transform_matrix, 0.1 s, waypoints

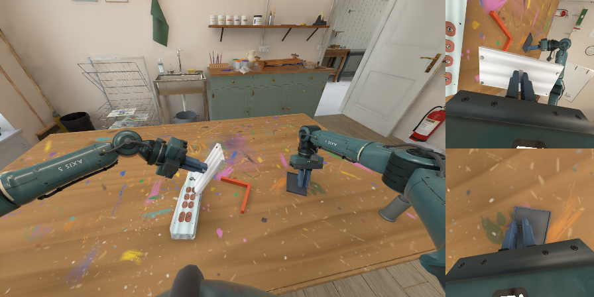R 479 -419 786, -37 6 -93, 16 99 0, 12. L 473 -17 951, 0 -85 -53, 0 -53 85, 6. Base. Camera 115 -16 1287, 79 -15 -60, -18 -98 0
right matrix: -0.915 0.163 -0.369 0.479 0.153 0.987 0.057 -0.419 0.373 -0.004 -0.928 0.786; gripper: 0.012
left matrix: 1.000 0.002 -0.003 0.473 -0.002 -0.530 -0.848 -0.017 -0.003 0.848 -0.530 0.951; gripper: 0.006
base: 0.000 0.000 0.000

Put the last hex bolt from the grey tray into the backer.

right matrix: -0.915 0.164 -0.369 0.479 0.153 0.987 0.058 -0.419 0.373 -0.004 -0.928 0.778
left matrix: 1.000 0.002 -0.003 0.472 -0.002 -0.529 -0.848 -0.017 -0.003 0.848 -0.529 0.950; gripper: 0.000
base: 0.000 -0.001 0.000
